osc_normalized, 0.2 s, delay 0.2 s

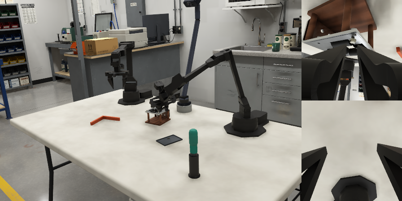R 307 -291 190, 2 1 -100, 60 -80 0, 62. L 289 56 100, -27 -67 -69, 93 -36 -2, 13. Camera 1430 1217 632, -65 -70 -28, -72 69 -6

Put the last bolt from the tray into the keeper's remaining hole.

[0.000, 0.000, 0.000, 0.000, 0.000, 0.000, -0.89, 0.047, 0.067, 0.068, 0.128, 0.200, 0.297, 0.08]
